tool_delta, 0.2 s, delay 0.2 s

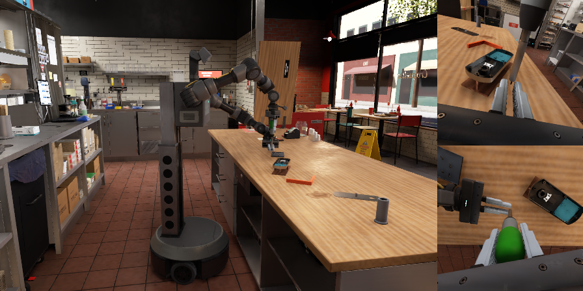R 351 273 1954, 0 100 0, 40 0 -92, 35. L 352 416 1966, -8 23 -97, -100 0 8, 11. Base. Camera 1272, 0 19 98, 100 0 0

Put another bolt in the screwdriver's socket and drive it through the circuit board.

R495511492500500500465 L497498461501495488500 B500500500
